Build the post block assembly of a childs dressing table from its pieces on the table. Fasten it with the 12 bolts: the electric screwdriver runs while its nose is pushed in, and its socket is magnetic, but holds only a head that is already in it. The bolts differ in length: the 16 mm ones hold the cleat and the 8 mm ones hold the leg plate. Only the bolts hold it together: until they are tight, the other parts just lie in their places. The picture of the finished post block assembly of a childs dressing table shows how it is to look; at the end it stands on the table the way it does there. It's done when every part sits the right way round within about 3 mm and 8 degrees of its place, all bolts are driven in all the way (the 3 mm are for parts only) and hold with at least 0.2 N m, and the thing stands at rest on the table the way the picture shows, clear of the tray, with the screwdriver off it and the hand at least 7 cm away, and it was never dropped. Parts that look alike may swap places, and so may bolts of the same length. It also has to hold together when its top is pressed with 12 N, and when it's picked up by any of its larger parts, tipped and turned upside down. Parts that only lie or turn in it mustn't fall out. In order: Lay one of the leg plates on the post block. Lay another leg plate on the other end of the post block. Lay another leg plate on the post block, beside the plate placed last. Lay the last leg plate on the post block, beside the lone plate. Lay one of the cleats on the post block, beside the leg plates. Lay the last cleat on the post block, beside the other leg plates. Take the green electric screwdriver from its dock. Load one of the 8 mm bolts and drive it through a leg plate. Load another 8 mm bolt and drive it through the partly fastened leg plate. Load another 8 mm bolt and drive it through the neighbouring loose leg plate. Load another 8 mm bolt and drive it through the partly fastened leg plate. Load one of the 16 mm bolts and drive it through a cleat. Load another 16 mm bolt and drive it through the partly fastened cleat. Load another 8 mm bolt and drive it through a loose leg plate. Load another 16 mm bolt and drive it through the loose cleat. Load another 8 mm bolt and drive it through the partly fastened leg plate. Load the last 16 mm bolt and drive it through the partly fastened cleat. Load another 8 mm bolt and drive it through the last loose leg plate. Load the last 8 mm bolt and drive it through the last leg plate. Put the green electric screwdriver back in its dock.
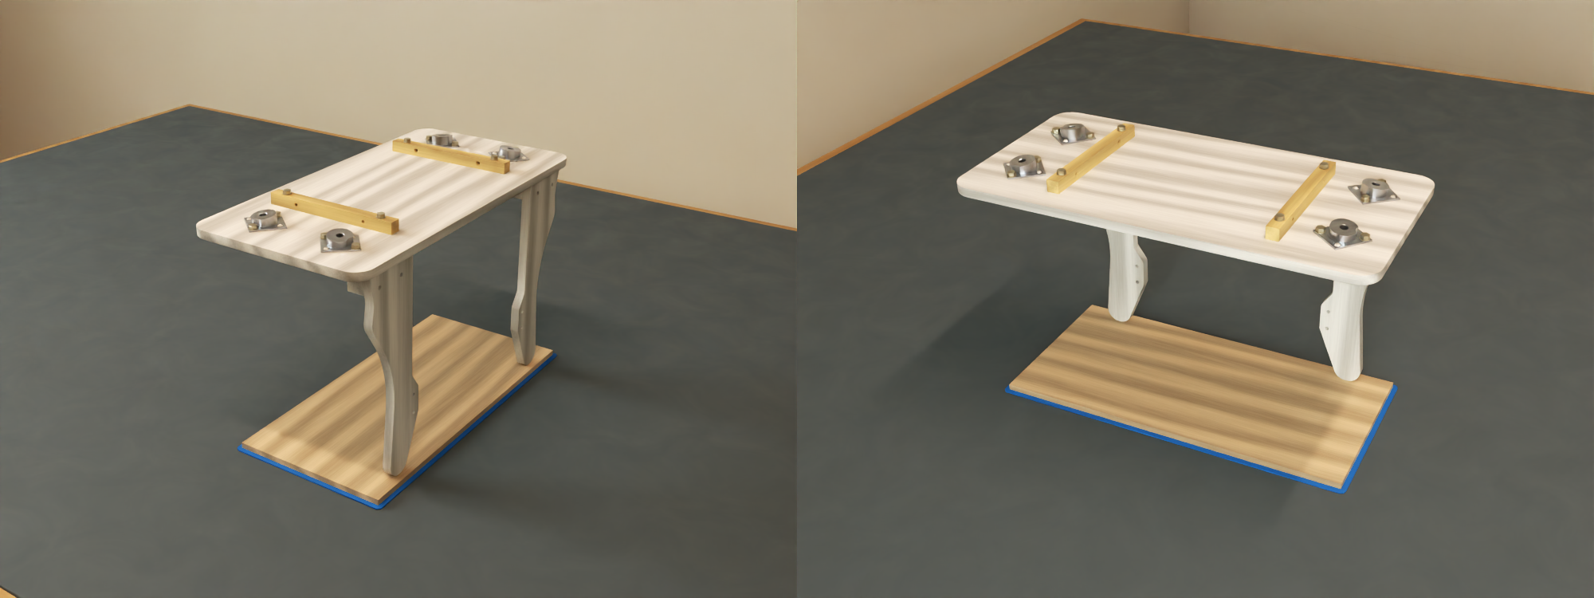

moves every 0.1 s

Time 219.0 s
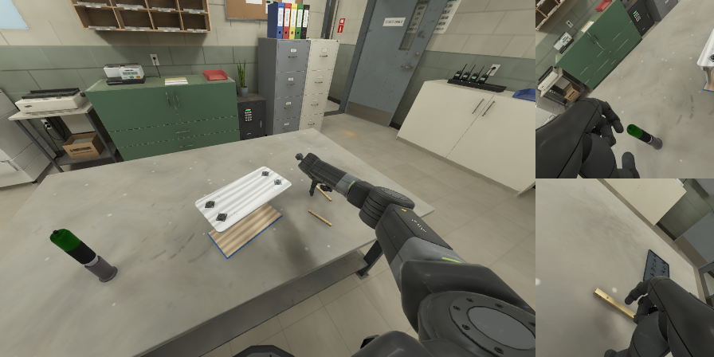C539 R564645405499600500590501545047t515504623i515590625m506543575r490540566l478539560e577583325 L395554285496600500519501402016t517475607i517431608m506457574r490459566l479461559e370536197 E476536

R505508502
R501507500
R500505499
R498503498
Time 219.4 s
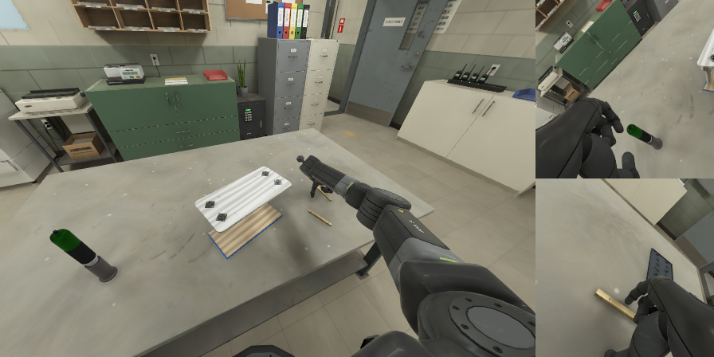C539 R565648406499600500590501545047t515504623i515590625m506543575r490540566l478539560e576584325 L395554285496600500519501402016t517475607i517431608m506457574r490459566l479461559e370536197 E476536

R497500498
R496498497
R495496497
R496496497
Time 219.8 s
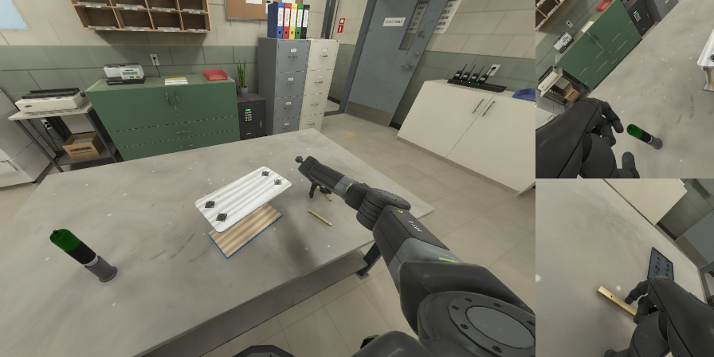C539 R563649405499600501589501545047t515504623i515590624m506543575r490540566l478539560e576584324 L395554285496600500519501402016t517475607i517431608m506457574r490459566l479461559e370536197 E476536

R496495498
R496495498
R495496497
R495496496e503497502
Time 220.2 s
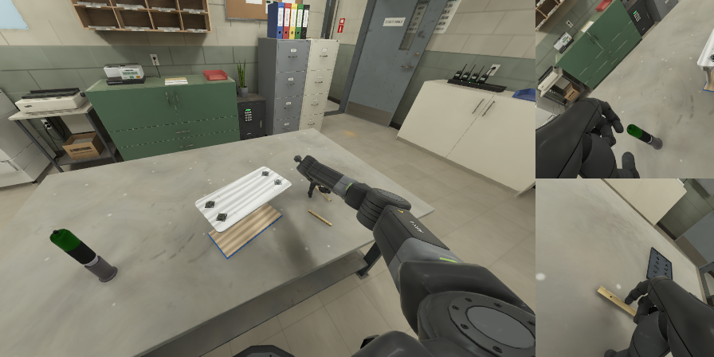C539 R561647405499600501589501545047t515504623i515590624m506543575r490540566l478539560e576584324 L395554285496600500519501402016t517475607i517431608m506457574r490459566l479461559e370536197 E476536

R495497496
R495495497
R495494497
R500493499
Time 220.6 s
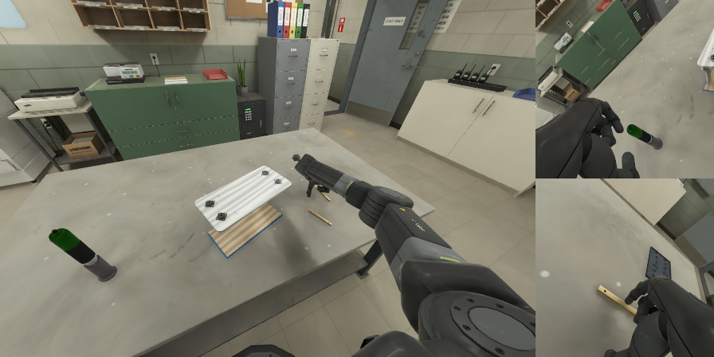C539 R559645403499600501589501545047t515504623i515590624m506543575r490540566l478539560e577582325 L395554285496600500519501402016t517475607i517431608m506457574r490459566l479461559e370536197 E476536

R506494502
R513494506
R518494508
R520495509
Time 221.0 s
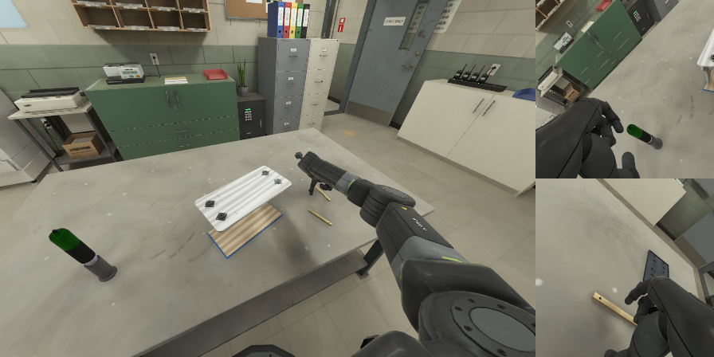C539 R563643405499600500590501545047t515504623i515590624m506543575r490540566l478539560e577581325 L395554285496600500519501402016t517475607i517431608m506457574r490459566l479461559e370536197 E476536

R519497507
R512499504
R506499502
R501499500
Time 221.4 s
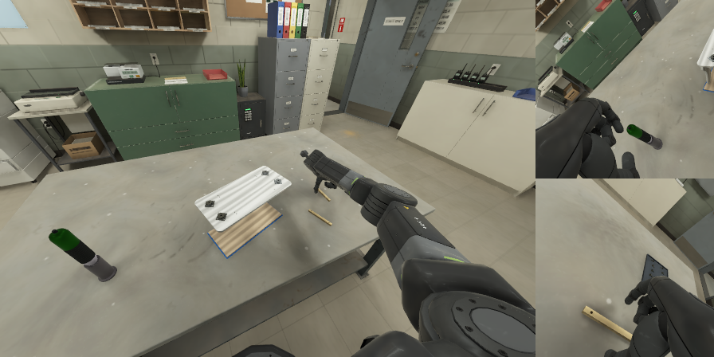C539 R569643408498600500590501544047t515504623i515590624m506543575r490540566l478539560e578581325 L395554285496600500519501402016t517475607i517431608m506457574r490459566l479461559e370536197 E476536

hold
hold
hold
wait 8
R500500499t500502496i500495492
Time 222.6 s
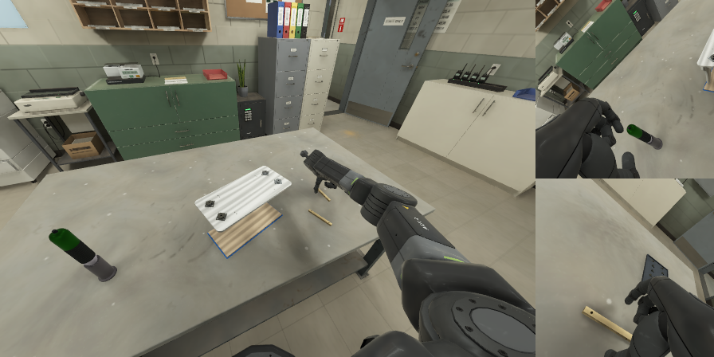C539 R569643408499600501590501545047t515504623i515590624m506543575r490540566l478539560e578581325 L395554285496600500519501402016t517475607i517431608m506457574r490459566l479461559e370536197 E476536

R501502499t500507490i500489484
R501505498t501511484i501489485
R501505498t501512487i501490491
R501505498t501511493i501490498
